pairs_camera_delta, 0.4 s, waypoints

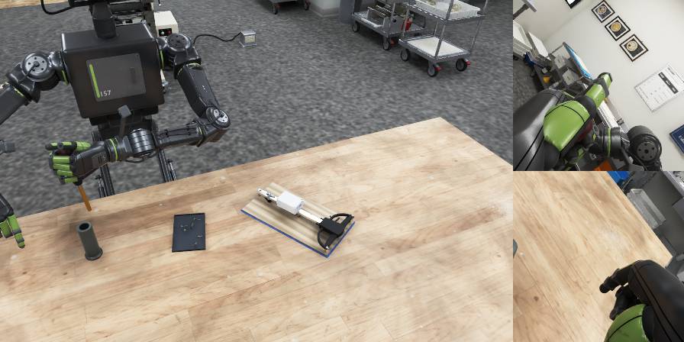R -596 150 991, -1 79 62, 74 42 -53, 57, tips 15 -2 125, 15 96 126, 6 43 74, -10 41 66, -22 39 59. L -500 -43 964, -99 -10 -3, 4 -58 81, 0, tips 66 -95 80, 22 -46 82, 5 -39 77, -11 -38 75, -30 -52 79. Base. Camera 907, 1 -79 -62

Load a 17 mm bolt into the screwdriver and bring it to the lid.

R: position x=-1 y=+0 z=+0 index index_x=+0 index_y=-1 index_z=+0 middle middle_x=-1 middle_y=+0 middle_z=+0 ring ring_x=+0 ring_y=+0 ring_z=+0 little little_x=+0 little_y=+0 little_z=-1 | L: position x=-1 y=+0 z=+0 rotation rx=-0.1 ry=+0.2 rz=-0.2 thumb thumb_x=-2 thumb_y=-1 thumb_z=+1 index index_x=+0 index_y=+1 index_z=-4 middle middle_x=+0 middle_y=-1 middle_z=-3 ring ring_x=+0 ring_y=+0 ring_z=-2 little little_x=+0 little_y=+1 little_z=-1 | base forward=+0 left=+4 turn_left=+0.0
